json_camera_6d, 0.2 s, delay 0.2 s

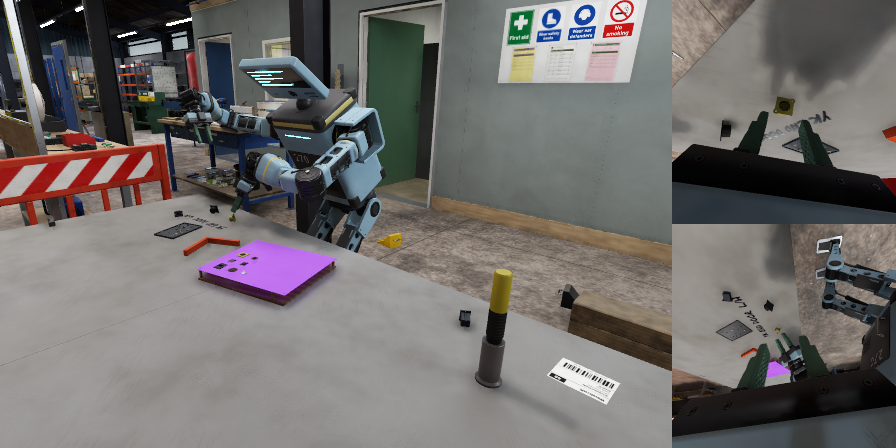R -582 -374 1809, 33 94 -8, 71 -19 68, 42. L -404 -65 1638, -47 85 24, 0 26 -96, 44. Base. Camera 523, 0 -95 -32
{"right": {"position": [-0.582, -0.374, 1.809], "rotation": [-0.625, 0.286, 0.727, 0.706, -0.191, 0.682], "gripper": 0.042}, "left": {"position": [-0.404, -0.065, 1.638], "rotation": [0.885, 0.449, 0.121, -0.002, 0.264, -0.964], "gripper": 0.044}, "base": [0.000, 0.000, 0.000]}

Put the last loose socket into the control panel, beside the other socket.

{"right": {"position": [-0.583, -0.374, 1.809], "rotation": [-0.625, 0.286, 0.727, 0.706, -0.191, 0.682], "gripper": 0.042}, "left": {"position": [-0.404, -0.034, 1.648], "rotation": [0.885, 0.445, 0.136, 0.010, 0.273, -0.962], "gripper": 0.035}, "base": [0.000, 0.000, 0.000]}
